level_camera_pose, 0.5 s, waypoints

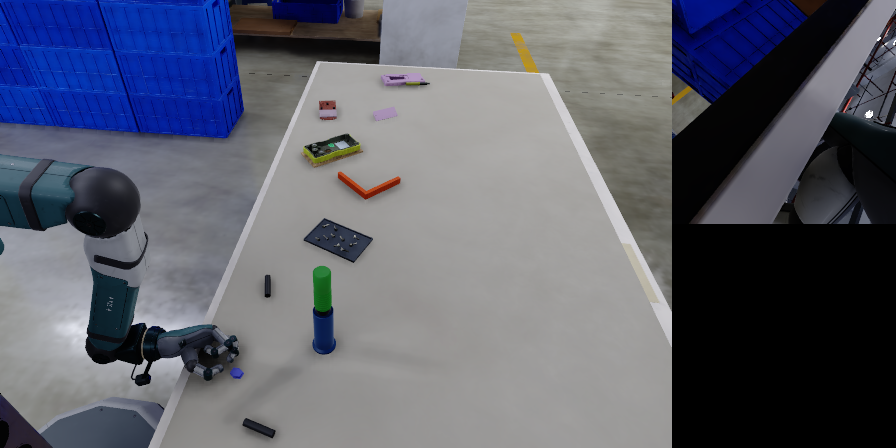R -203 770 468, 80 7 -60, 60 0 80, 5, tips 17 32 106, 19 59 107, 6 44 66. Base. Camera 1551, 0 66 75, 100 0 0
R449692367580507440560500580005t500500500i500500500m500500500 B500500500

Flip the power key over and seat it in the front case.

R448691368581507441559500581022t499490501i498514500m500500508
